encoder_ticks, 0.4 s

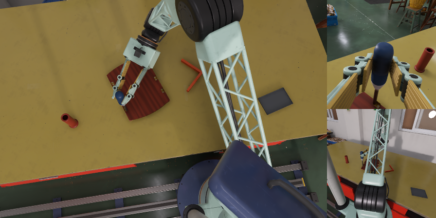R joints -20 42 108 51 80 26, 498 444 201, -68 56 -47, 63 78 1, 35. Torso joints 25. Base. Camera 97 311 1235, 30 -3 -95, -13 -99 -1
1819,2528,3274,2625,2953,2340,35,25,0,0,2048

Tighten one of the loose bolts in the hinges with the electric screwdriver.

1819,2531,3273,2624,2952,2340,26,25,0,0,2048
